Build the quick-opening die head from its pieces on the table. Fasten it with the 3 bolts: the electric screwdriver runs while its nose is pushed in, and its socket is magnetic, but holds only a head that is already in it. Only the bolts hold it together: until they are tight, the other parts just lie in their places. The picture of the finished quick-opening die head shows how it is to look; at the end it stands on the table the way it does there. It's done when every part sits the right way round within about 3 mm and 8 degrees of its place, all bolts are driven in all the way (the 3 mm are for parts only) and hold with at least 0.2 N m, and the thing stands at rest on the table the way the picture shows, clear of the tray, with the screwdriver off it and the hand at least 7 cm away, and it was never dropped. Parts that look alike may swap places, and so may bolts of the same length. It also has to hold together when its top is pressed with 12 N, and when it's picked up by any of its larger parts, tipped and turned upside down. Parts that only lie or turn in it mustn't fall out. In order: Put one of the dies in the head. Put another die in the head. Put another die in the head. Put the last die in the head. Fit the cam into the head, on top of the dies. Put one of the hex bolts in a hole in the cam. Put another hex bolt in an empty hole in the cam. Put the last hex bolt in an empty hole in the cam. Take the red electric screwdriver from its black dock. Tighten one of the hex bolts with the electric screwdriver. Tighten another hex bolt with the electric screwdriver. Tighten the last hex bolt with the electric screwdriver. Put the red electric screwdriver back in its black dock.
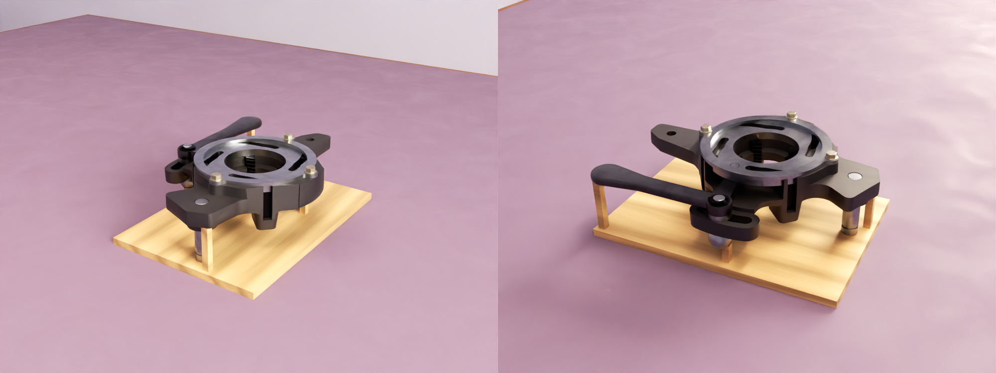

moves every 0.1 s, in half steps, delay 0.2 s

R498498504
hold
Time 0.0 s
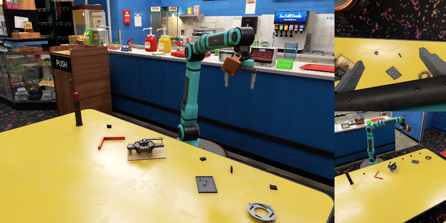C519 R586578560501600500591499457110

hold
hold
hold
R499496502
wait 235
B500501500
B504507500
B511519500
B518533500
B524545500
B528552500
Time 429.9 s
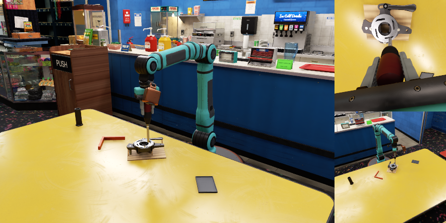C519 R474609550501600499592500539037

hold
hold
hold
hold
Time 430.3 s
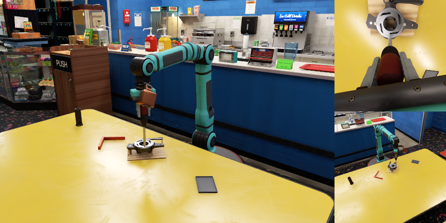C519 R471610546500600499592500539037

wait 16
R500498500
R500504500
R500508500
R500510500
R502512501
R502512501
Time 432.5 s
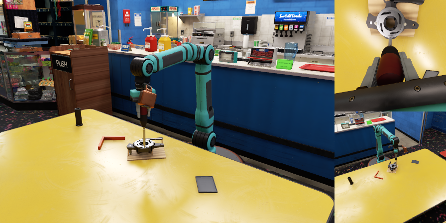C519 R471611545500600499592500539037

R502514501
R502516501
R502516501
hold
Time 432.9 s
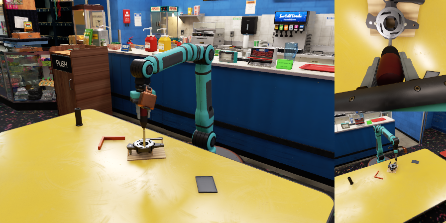C519 R471612545500600499592500539037

R502510501
R502512501
hold
R502514501
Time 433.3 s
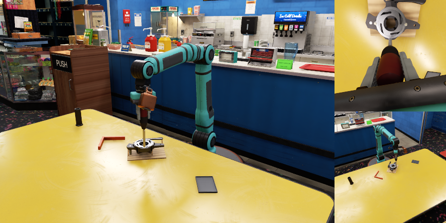C519 R471613545500600499592501539037

hold
R502514501
hold
R502516501
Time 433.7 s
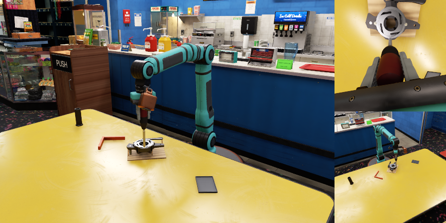C519 R471613545500600499592501539037

hold
hold
R502516501
hold
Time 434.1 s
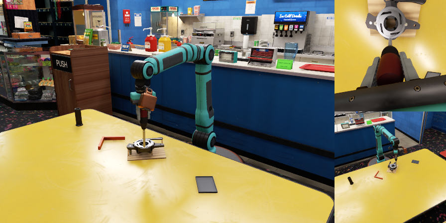C519 R471613545500600499592501539037

R502518501
hold
hold
hold
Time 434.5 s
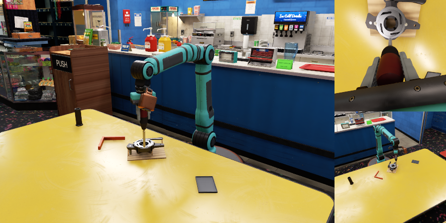C519 R471614545500600499592501539037

hold
hold
R502516501
hold
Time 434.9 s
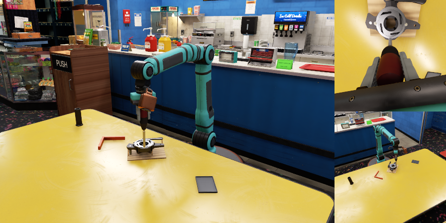C519 R471614545500600499592501539037

hold
hold
hold
hold
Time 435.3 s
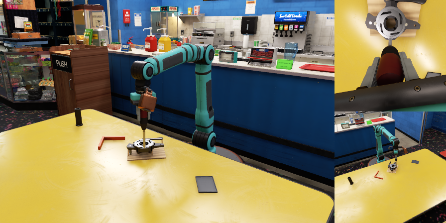C519 R471614545500600499592501539037

hold
hold
hold
hold
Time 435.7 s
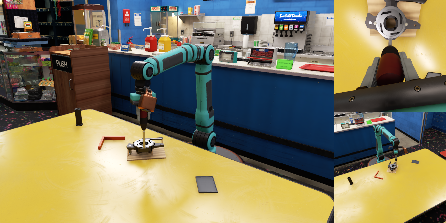C519 R471614545500600499592501539037

hold
hold
hold
hold
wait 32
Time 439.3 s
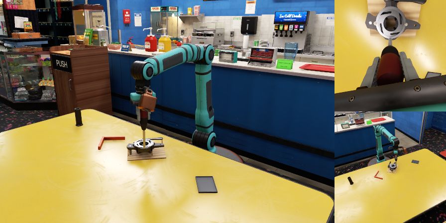C519 R471614545500600499592501539037

hold
hold
hold
hold
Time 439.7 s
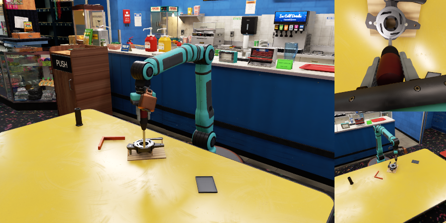C519 R471614545500600499592501539037

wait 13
R502508501
R502498501
R500484500
R500468500
R492460508
R476464520
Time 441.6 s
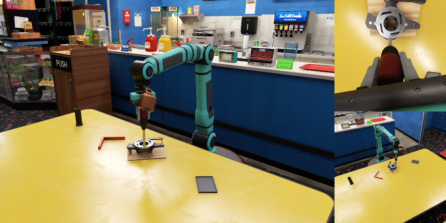C519 R471613545500600499592500539037

R455472540
R429484555
R423492559
R436498549
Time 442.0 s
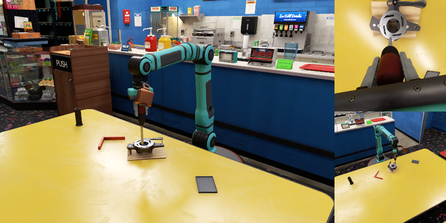C519 R467609548500600499592500539037

R458502534
hold
hold
hold
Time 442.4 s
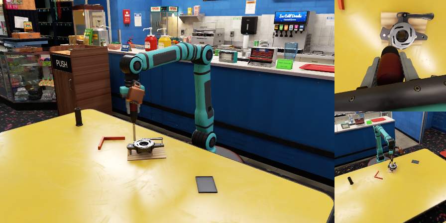C519 R457609556500600499592500539037

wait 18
R502498501
R501502503
R501508503
R502510505
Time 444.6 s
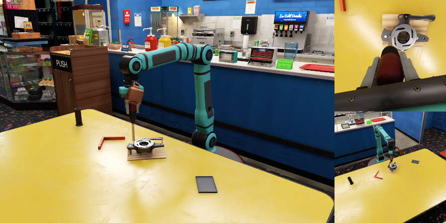C519 R457610556500600499592500539037

R503512503
R503510503
R503512503
R502514501
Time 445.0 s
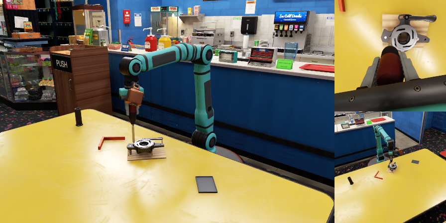C519 R457611556500600499592501539037

R502514501
R502514501
R502514501
R501514503
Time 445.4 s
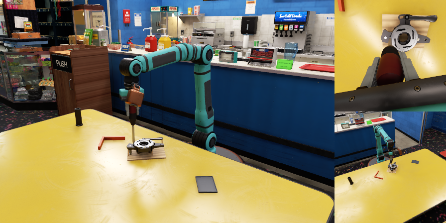C519 R457612557500600498592501539037

R501512503
hold
R502512501
R502514501
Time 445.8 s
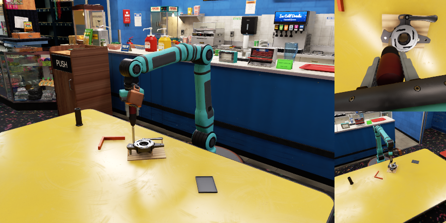C519 R457613557500600498592501539037

hold
hold
R501514503
R501516503
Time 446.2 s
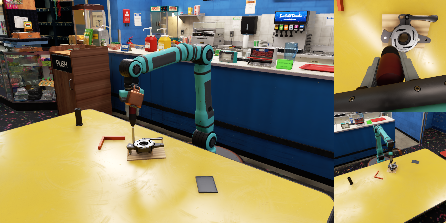C519 R457613557500600498592501539037

hold
R503516503
hold
R502516501
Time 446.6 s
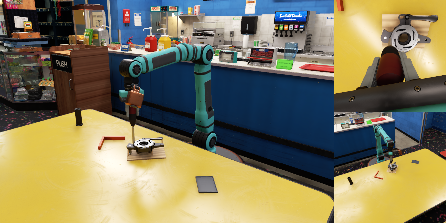C519 R457614557500600498592501539037

R502516501
hold
R501516503
R501516503
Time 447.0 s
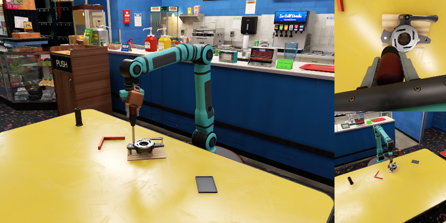C519 R457614557500600498592501539037

hold
hold
hold
hold
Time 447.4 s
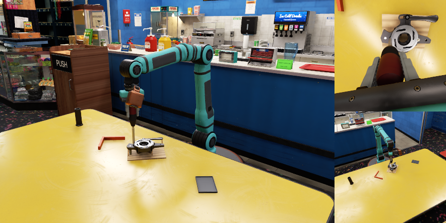C519 R457614557500600498592501539037

hold
hold
hold
hold
